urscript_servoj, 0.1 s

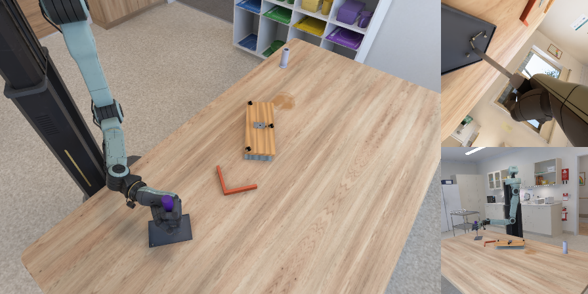R joints 90 5 95 70 -38 -158, 204 -647 153, -1 -100 -5, 100 -1 -3, 0, tips 44 76 123, 27 49 77, 7 48 77, -14 45 71. Torso joints 609. Base. Camera 229 -986 945, 21 59 -78, 94 -34 0
servoj([1.5633, 0.0905, 1.6656, 1.2251, -0.6634, -2.7512])
rq_move(255)
set_thumb([0.044, 0.076, 0.123])
set_index([0.027, 0.049, 0.077])
set_middle([0.007, 0.048, 0.077])
set_ring([-0.014, 0.045, 0.071])
set_torso([0.609])
set_base([0.000, 0.000, 0.0000])

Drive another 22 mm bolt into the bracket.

servoj([1.5945, 0.0687, 1.6845, 1.2440, -0.6910, -2.7771])
set_thumb([0.044, 0.077, 0.123])
set_index([0.027, 0.056, 0.070])
set_middle([0.007, 0.056, 0.072])
set_ring([-0.014, 0.046, 0.069])
